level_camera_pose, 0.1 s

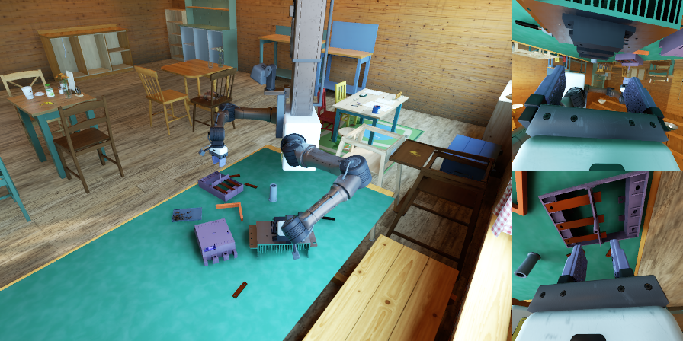R -201 849 1458, 0 100 0, -75 0 66, 40. L 128 834 922, -5 62 78, -100 -4 -4, 94. Base. Camera 1024, 0 53 85, 100 0 0
R450712614500600500425500566040 L532708481495562578400496496094 B500500500

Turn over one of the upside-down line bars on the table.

R451715618500600500429500570030
